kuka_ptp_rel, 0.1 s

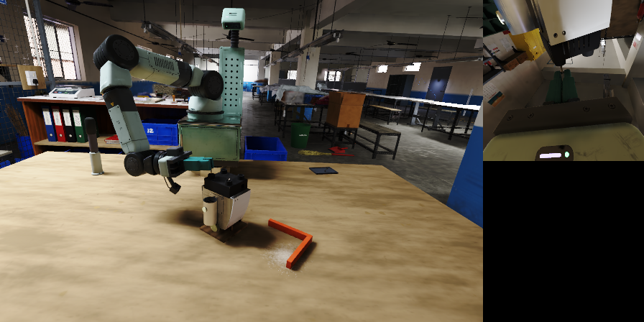R joints 42 73 26 109 -104 -74 6, 461 42 192, 34 93 14, -94 34 0, 6. Camera 1076 125 413, -95 1 -32, 0 100 4

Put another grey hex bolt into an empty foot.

PTP_REL {A1 -0.02, A2 0.17, A3 -0.07, A4 -0.21, A5 -0.08, A6 -0.06, A7 0.03}
GRIP(5.3)
